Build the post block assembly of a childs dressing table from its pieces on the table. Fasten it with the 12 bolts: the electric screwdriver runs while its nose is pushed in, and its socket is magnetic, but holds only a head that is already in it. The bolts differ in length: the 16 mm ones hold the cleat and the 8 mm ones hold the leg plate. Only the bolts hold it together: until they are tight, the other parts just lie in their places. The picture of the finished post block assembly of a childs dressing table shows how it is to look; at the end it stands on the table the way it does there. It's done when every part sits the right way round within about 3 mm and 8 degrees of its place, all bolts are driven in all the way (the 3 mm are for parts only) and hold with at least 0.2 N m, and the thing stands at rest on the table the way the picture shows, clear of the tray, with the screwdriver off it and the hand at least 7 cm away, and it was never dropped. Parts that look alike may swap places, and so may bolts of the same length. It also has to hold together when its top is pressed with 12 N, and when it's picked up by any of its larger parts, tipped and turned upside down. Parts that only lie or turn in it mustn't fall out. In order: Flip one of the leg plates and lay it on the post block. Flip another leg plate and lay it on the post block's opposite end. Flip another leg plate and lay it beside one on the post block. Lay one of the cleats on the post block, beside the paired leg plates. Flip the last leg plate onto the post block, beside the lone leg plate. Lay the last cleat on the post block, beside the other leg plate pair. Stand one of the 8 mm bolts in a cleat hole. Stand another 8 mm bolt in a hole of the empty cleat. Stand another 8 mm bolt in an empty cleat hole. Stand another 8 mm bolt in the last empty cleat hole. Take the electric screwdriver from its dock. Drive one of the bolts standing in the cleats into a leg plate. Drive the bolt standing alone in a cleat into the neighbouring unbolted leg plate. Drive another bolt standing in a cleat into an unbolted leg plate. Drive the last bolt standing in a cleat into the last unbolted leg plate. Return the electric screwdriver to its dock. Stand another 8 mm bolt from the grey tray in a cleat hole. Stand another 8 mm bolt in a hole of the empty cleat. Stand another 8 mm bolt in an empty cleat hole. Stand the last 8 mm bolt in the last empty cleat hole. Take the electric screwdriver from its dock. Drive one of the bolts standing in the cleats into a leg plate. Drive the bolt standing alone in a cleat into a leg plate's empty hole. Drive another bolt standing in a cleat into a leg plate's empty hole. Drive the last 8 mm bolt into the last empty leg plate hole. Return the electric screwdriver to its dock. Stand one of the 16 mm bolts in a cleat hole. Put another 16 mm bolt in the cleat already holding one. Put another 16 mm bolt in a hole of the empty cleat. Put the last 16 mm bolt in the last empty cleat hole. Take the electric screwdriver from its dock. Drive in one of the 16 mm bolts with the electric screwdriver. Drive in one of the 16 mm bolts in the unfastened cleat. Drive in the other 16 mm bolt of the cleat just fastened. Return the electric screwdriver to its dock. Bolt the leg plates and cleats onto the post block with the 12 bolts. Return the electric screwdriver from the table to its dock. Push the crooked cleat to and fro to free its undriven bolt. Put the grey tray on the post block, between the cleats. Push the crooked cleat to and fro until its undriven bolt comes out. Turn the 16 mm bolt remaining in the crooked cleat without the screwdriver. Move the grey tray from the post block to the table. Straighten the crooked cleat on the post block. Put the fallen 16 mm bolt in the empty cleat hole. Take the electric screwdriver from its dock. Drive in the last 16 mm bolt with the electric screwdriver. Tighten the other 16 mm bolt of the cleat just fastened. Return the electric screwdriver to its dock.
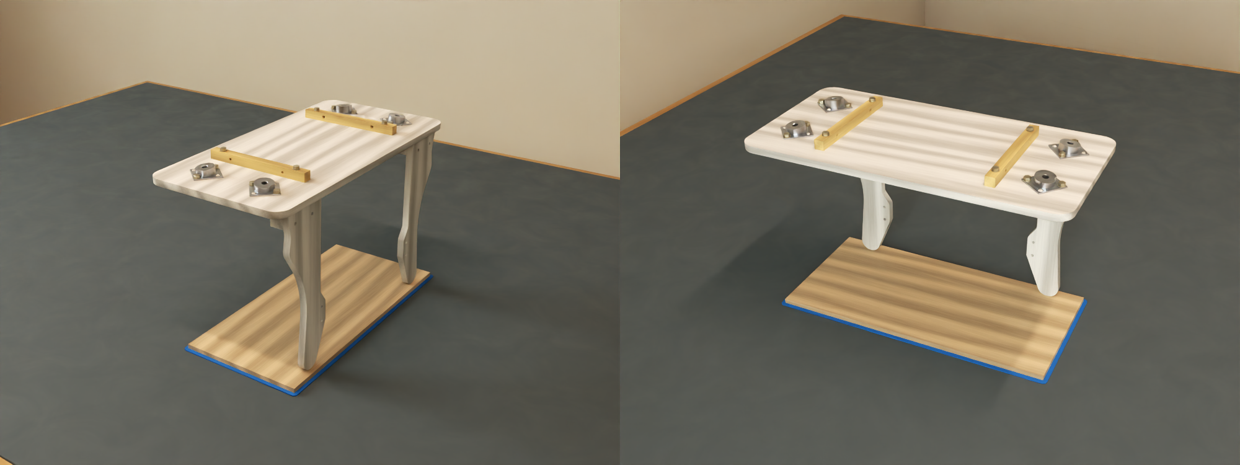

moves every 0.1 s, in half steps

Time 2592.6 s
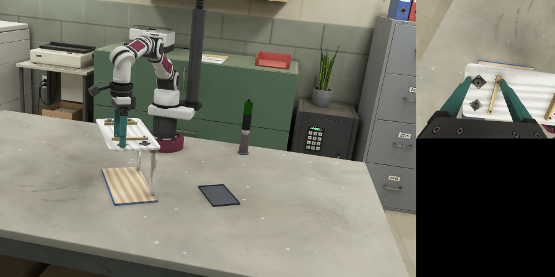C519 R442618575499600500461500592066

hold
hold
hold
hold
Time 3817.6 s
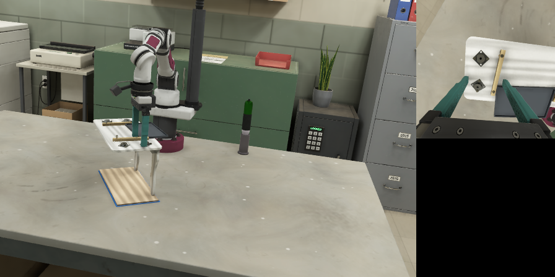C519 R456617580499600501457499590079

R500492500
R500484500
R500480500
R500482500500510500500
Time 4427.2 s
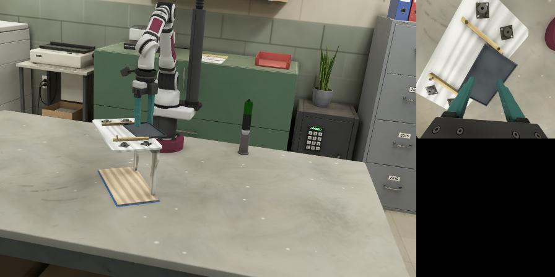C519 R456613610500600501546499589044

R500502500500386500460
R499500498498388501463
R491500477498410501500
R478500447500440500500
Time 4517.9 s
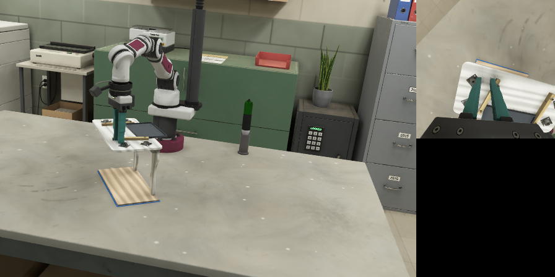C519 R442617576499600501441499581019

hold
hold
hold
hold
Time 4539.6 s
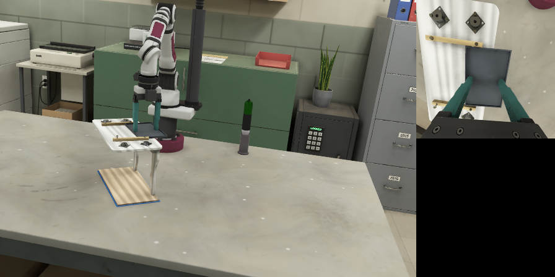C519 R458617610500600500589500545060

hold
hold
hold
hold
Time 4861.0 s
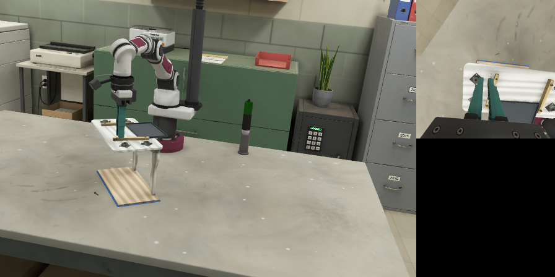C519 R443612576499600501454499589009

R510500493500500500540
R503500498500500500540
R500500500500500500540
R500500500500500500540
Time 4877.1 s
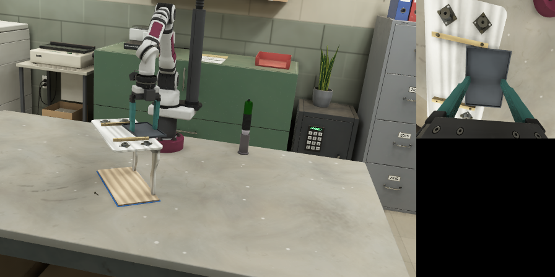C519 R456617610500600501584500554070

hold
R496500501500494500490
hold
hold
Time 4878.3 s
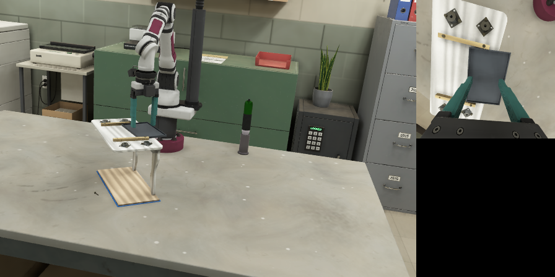C519 R455613610500600500582500557060

R500490500500442500500
R500498500500404500460
R500500500500388500460
R500500500500388500460
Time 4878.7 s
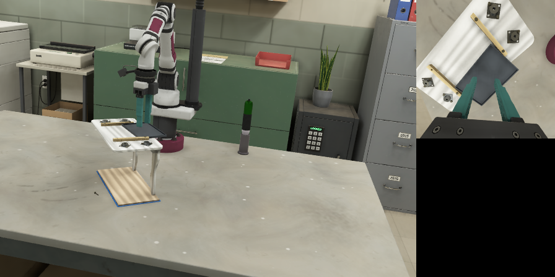C519 R455613610500600501529499596033

R500500500500388500460
R495500486500400500500
R483500458500432500500
R472500431500460500500
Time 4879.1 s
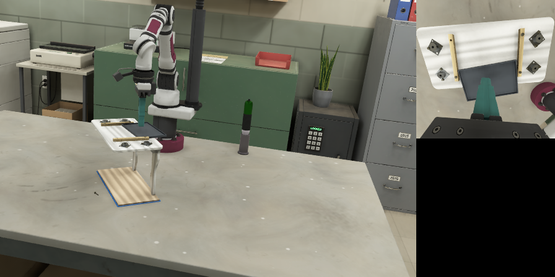C519 R453612604500600502469498595000

R468502419498470501500
R467502415498472501500
R467500415498474501500
R467498415497474500500
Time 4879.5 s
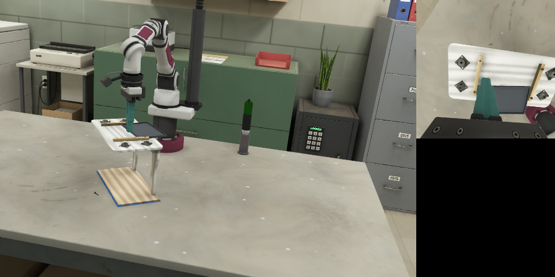C519 R448612589499600502452498588000

R467498415497472500500
R473500430496476501500
R486502461
R495504486
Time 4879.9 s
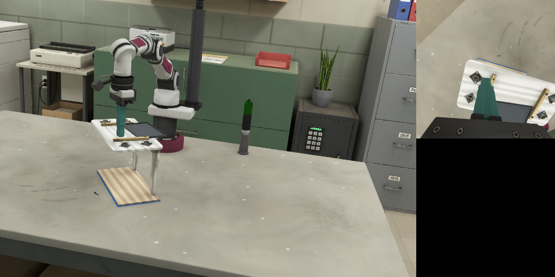C519 R443612575499600501439499579000

R498512497
R499518498500500500500
R500516500
R500512500
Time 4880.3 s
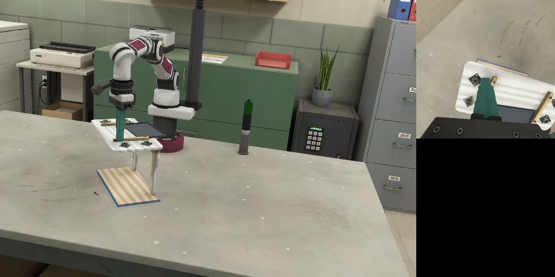C519 R442616575499600501439499579000

R500510500
R500508500
R500504500
hold
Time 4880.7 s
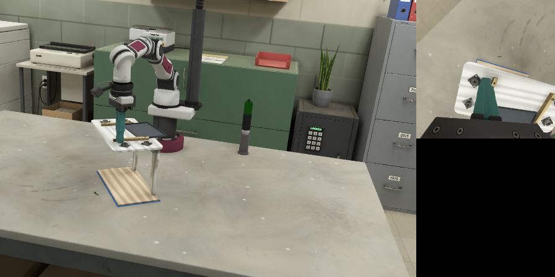C519 R442617575499600501439499579000

hold
hold
hold
hold
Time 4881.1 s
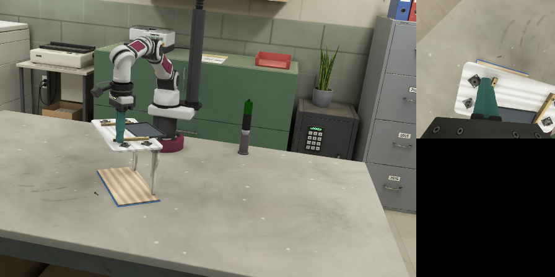C519 R442617575499600501439499579000

hold
hold
R500500500500500500528
hold
hold
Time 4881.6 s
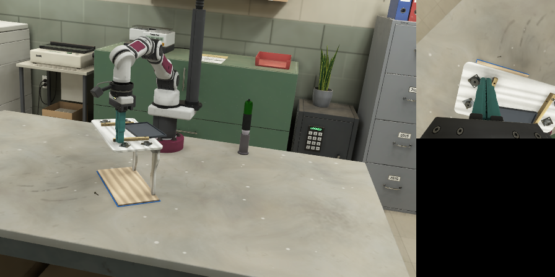C519 R442617575499600501439499579000

hold
hold
hold
hold
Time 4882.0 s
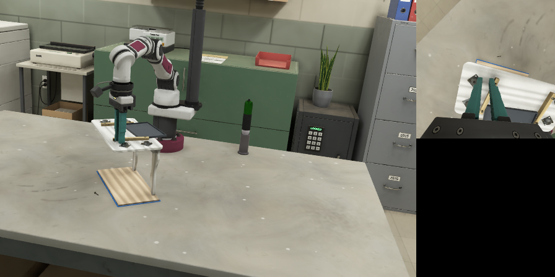C519 R442617576499600501440499580015

hold
hold
hold
hold
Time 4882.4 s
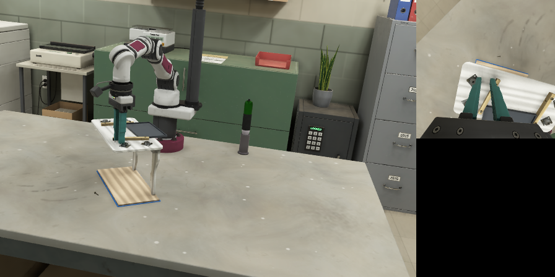C519 R442617576499600501440498580019

hold
hold
hold
hold
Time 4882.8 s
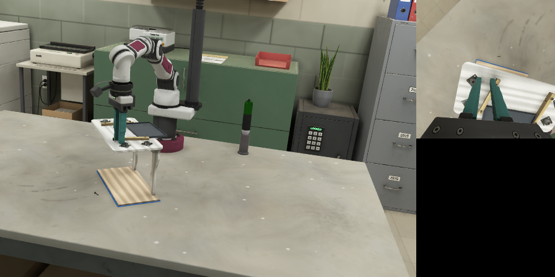C519 R442617576499600501440498580019

hold
hold
hold
hold
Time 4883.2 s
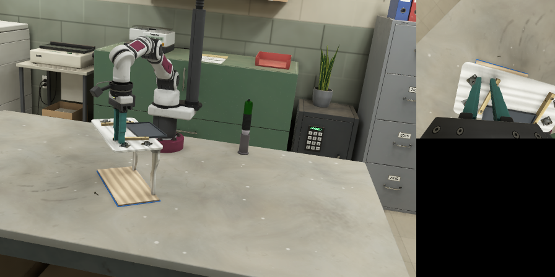C519 R442617576499600501440498580019

hold
hold
hold
hold
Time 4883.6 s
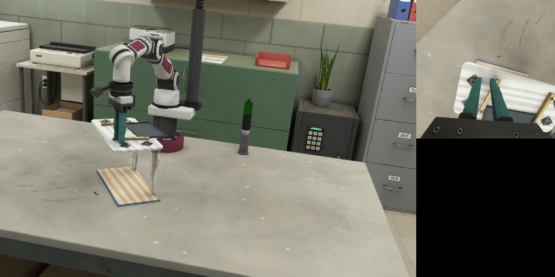C519 R442617576499600501440498580020

hold
hold
hold
hold
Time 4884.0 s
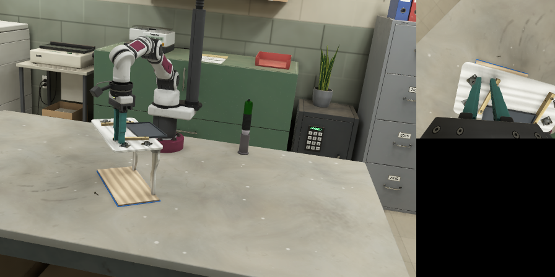C519 R442617576499600501440498580020

hold
hold
hold
hold
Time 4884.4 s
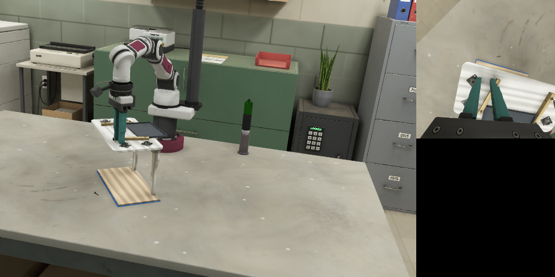C519 R442617576499600501440498580020

hold
hold
hold
hold
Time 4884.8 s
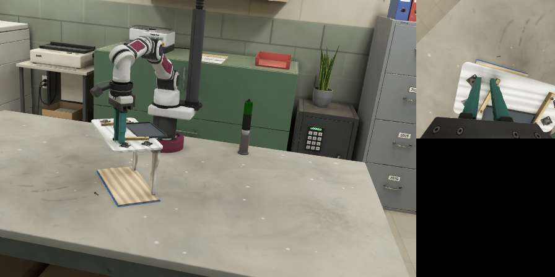C519 R442617576499600501440498580020

hold
hold
hold
hold
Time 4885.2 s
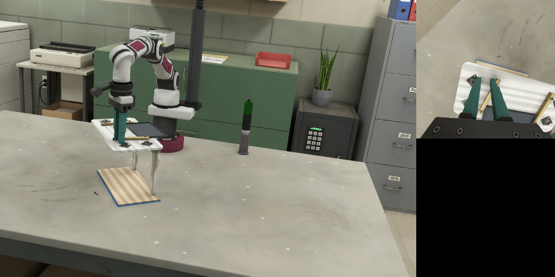C519 R442617576499600501440498580020

hold
hold
hold
hold
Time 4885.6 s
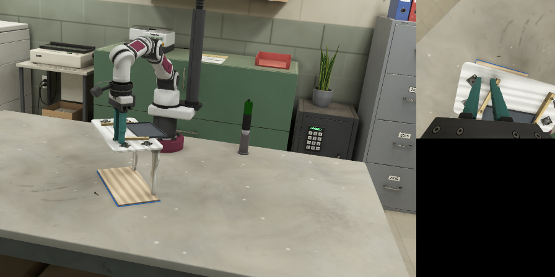C519 R442617576499600501440498580020

hold
hold
hold
hold
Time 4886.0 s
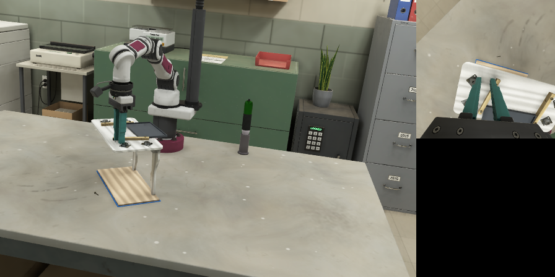C519 R442617576499600501440498580020

hold
hold
hold
hold
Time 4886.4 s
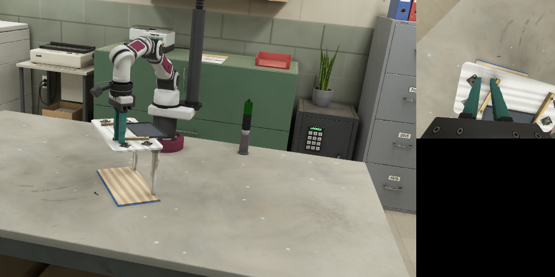C519 R442617576499600501440498580020

R502502499
R500502500
R501500502
R501500502
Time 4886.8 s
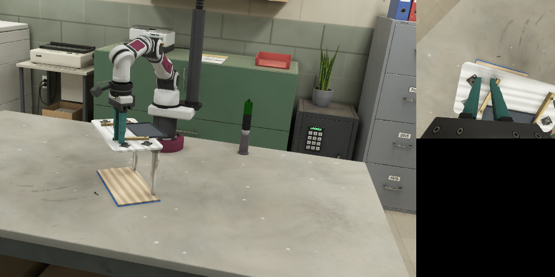C519 R442617576499600501440499580020

hold
hold
hold
hold
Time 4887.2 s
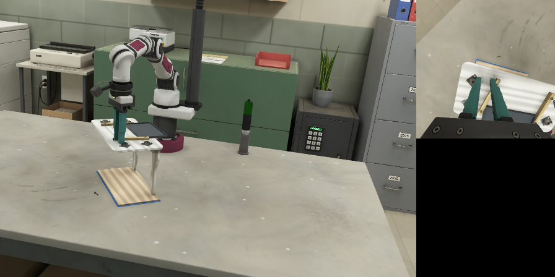C519 R442617576499600501440499580020

hold
hold
hold
hold
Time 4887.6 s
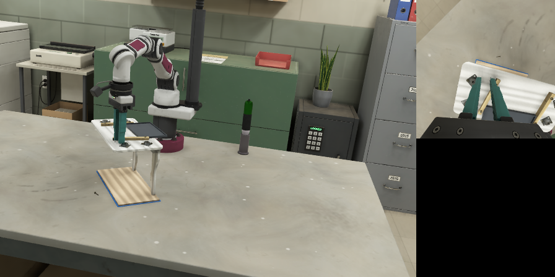C519 R442617576499600501440499580020

hold
hold
hold
hold
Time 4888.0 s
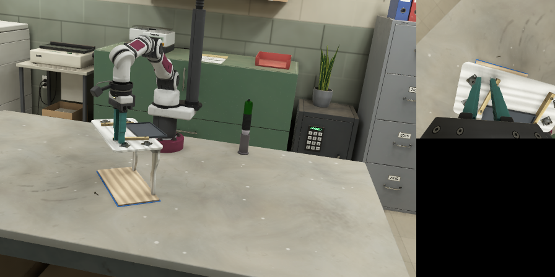C519 R442617576499600501440499580020

hold
hold
hold
hold
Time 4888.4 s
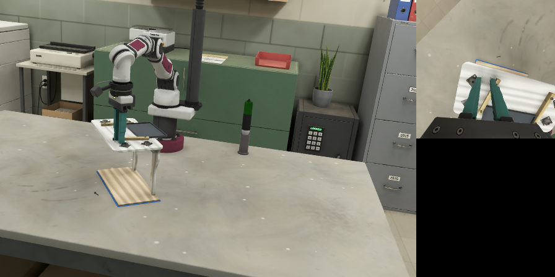C519 R442617576499600501440499580020

hold
hold
hold
hold
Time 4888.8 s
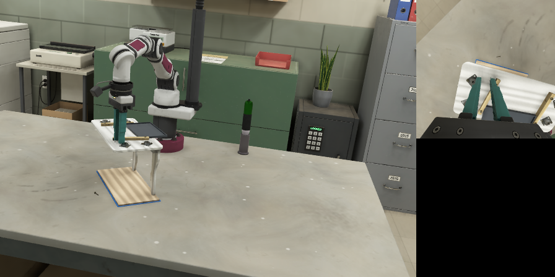C519 R442617576499600501440499580020

hold
hold
hold
hold
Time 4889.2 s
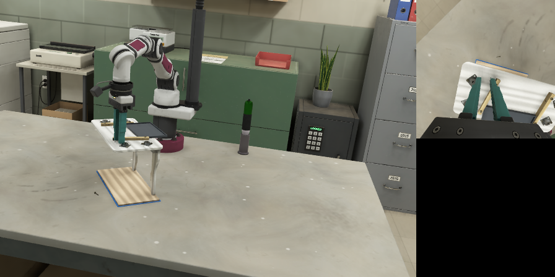C519 R442617576499600501440499580020

hold
hold
hold
hold
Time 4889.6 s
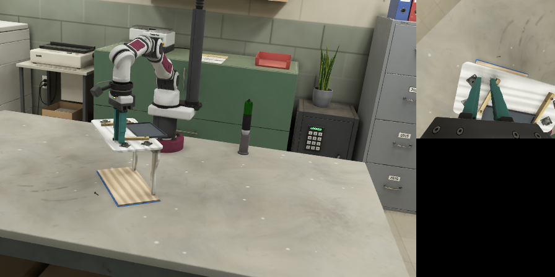C519 R442617576499600501439499580020

hold
hold
hold
hold
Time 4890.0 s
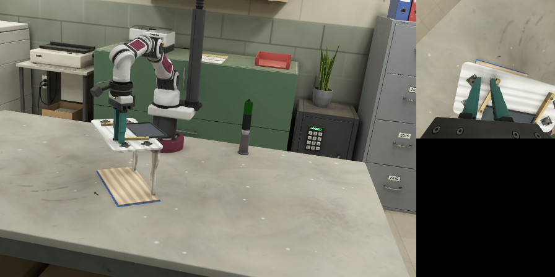C519 R442617576499600501439499580020

hold
hold
hold
hold
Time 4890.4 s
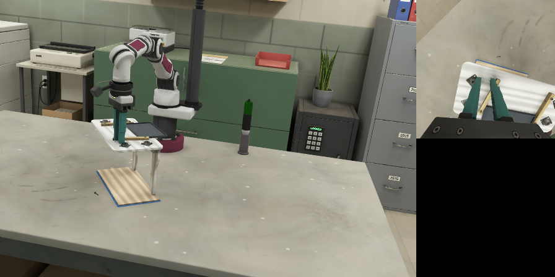C519 R442617576499600501439499580020

hold
hold
hold
hold
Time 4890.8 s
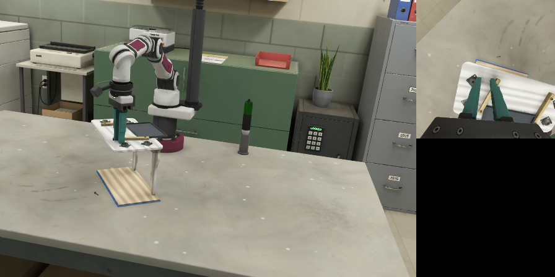C519 R442617576499600501439499580020

hold
hold
hold
hold
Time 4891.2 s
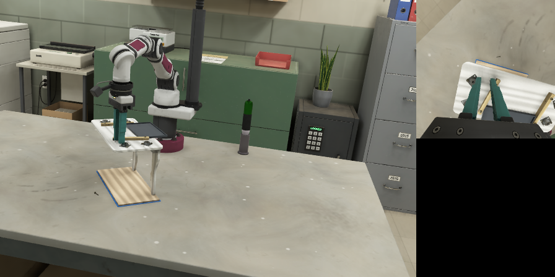C519 R442617576499600501439499580020

hold
hold
hold
hold
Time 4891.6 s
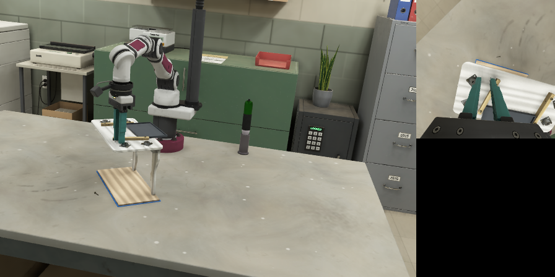C519 R442617576499600501439499579020

hold
hold
hold
hold
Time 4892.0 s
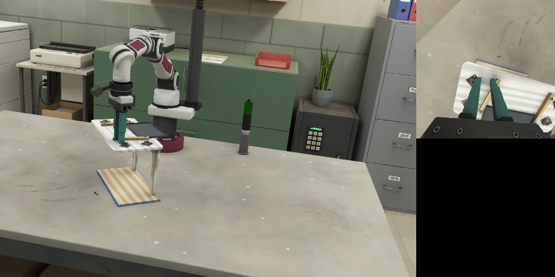C519 R442617576499600501439499579020

hold
hold
hold
hold
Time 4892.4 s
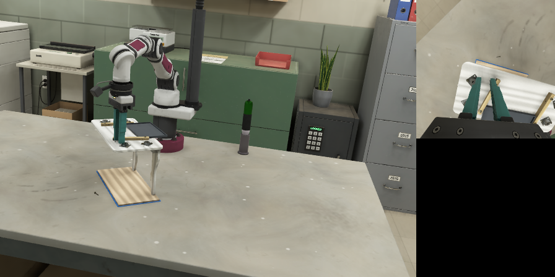C519 R442617576499600501439499579020

hold
hold
hold
hold
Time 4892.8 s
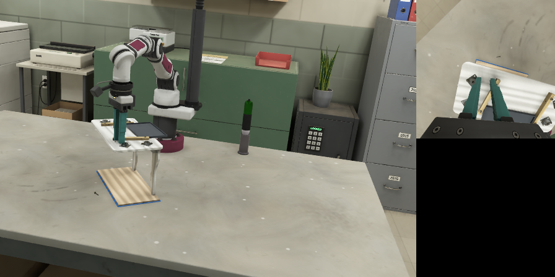C519 R442617576499600501439499579020

hold
hold
hold
hold
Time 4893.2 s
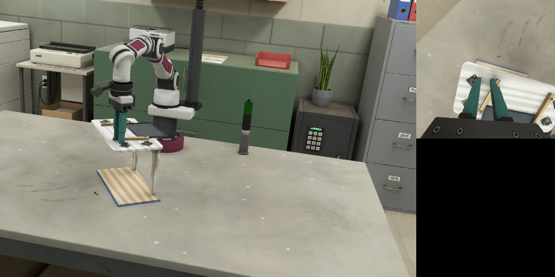C519 R442617576499600501439499579020

hold
hold
hold
hold
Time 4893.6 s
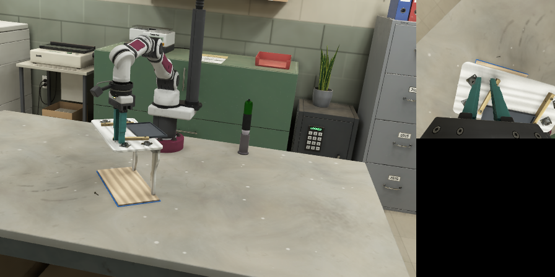C519 R442617576499600501439499579020

hold
hold
hold
hold
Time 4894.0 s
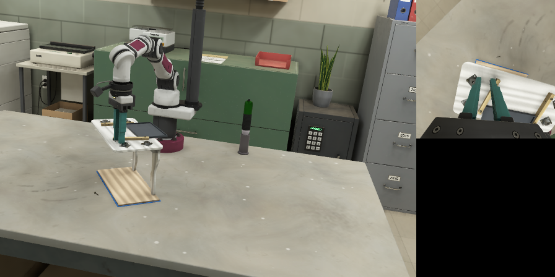C519 R442617576499600501439499579020

hold
hold
hold
hold
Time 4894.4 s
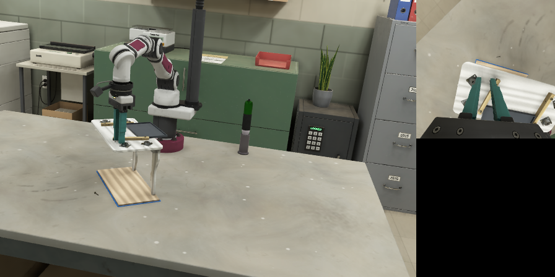C519 R442617576499600501439499579020

hold
hold
hold
hold
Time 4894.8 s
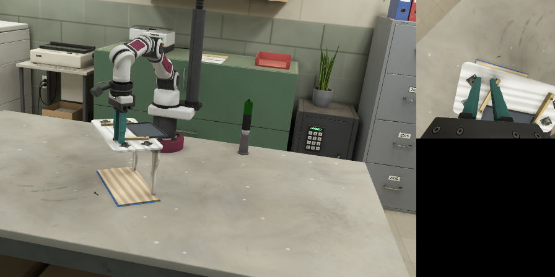C519 R442617576499600501439499579020

hold
hold
hold
hold
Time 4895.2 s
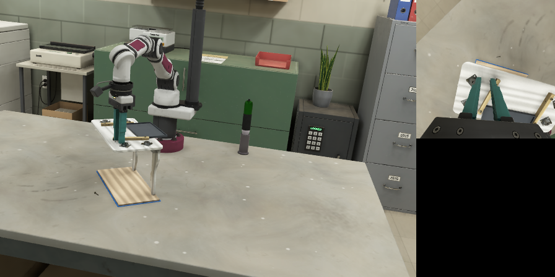C519 R442617576499600501439499579020

hold
hold
hold
hold
